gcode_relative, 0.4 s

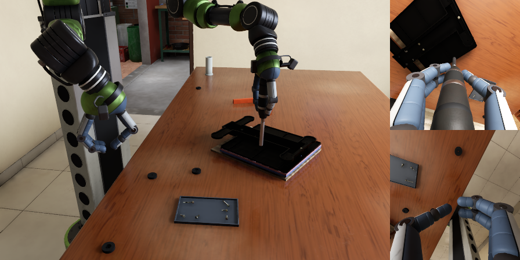R 372 -392 172, -2 -5 -100, -65 -76 5, 9, tips 0 -14 130, 12 13 131, -12 13 131. L 597 -25 187, 2 1 -100, 65 -76 1, 20, tips 0 19 145, 12 -16 146, -12 -20 146. Base. Camera 863 -829 511, -47 77 -42, 86 52 -2

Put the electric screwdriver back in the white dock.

T1 G91 G1 X0.0 Y0.0 Z0.0 A0.0 B0.0 C0.0 S9.5
T2 G91 G1 X50.3 Y49.9 Z4.4 A0.3 B-0.4 C5.4 S5.2
